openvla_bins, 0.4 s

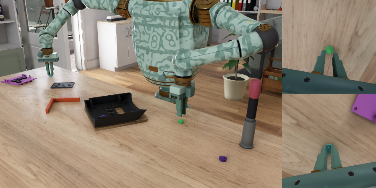R -545 -126 1700, 1 93 37, -100 3 -5, 10. L 160 72 1117, 1 93 36, 66 -28 70, 19. Base. Camera 1284, 0 -93 -37

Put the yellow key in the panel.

127 111 122 128 128 128 0 128 128 128 128 128 128 43 128 128 128
